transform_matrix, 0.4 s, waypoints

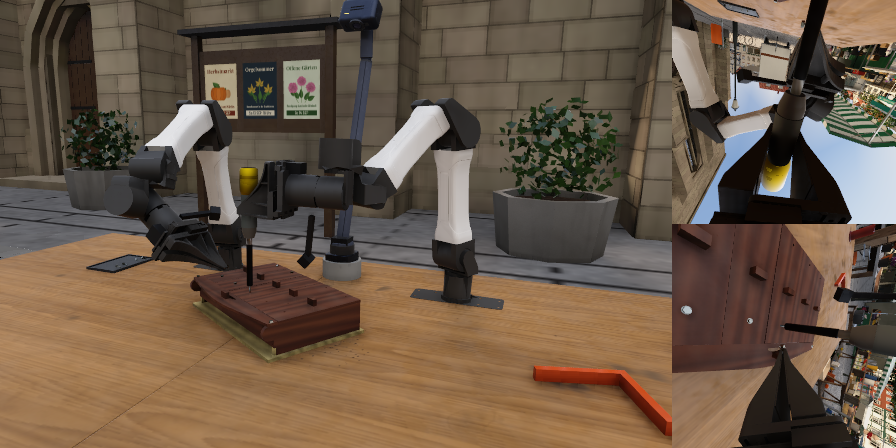R 375 -103 114, 5 78 -62, -3 62 78, 2. L 364 -49 222, 5 -100 2, 100 5 1, 29. Camera 1119 433 368, -91 -37 -19, -38 93 1
right matrix: -0.998 -0.034 0.049 0.375 0.018 0.621 0.784 -0.103 -0.057 0.783 -0.619 0.114; gripper: 0.002
left matrix: 0.012 0.999 0.045 0.364 -0.020 0.045 -0.999 -0.049 -1.000 0.012 0.020 0.222; gripper: 0.029

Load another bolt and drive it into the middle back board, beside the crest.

right matrix: -0.998 -0.036 0.049 0.375 0.016 0.622 0.783 -0.103 -0.058 0.782 -0.620 0.114; gripper: 0.000
left matrix: 0.010 0.999 0.049 0.365 -0.018 0.050 -0.999 -0.048 -1.000 0.009 0.019 0.221; gripper: 0.024
